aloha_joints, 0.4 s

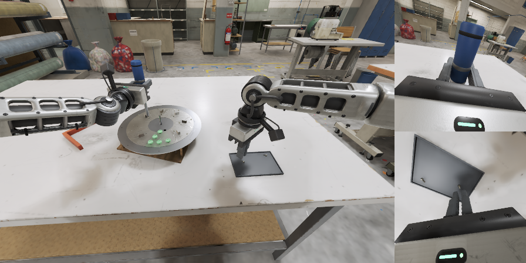R joints 93 40 -98 97 -88 84 -162, 465 -173 37, 0 0 -100, -62 78 0, 7. L joints 96 39 -113 89 -20 -38 -58, 690 147 191, 97 -26 -1, -26 -97 1, 34. Torso joints 274. Base. Head -4 38. Camera 126 -6 399, 78 -6 -62, -7 -100 0
[1.679, 0.673, -1.970, 1.558, -0.355, -0.662, -1.020, 0.31, 1.618, 0.705, -1.702, 1.689, -1.545, 1.468, -2.835, 0.07, 0.274, 0.000, 0.000, 0.000, -0.072, 0.665]

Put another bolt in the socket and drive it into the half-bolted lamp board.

[1.678, 0.673, -1.969, 1.557, -0.356, -0.662, -1.019, 0.00, 1.613, 0.704, -1.704, 1.690, -1.549, 1.463, -2.832, 0.08, 0.274, 0.000, 0.000, 0.000, -0.072, 0.665]
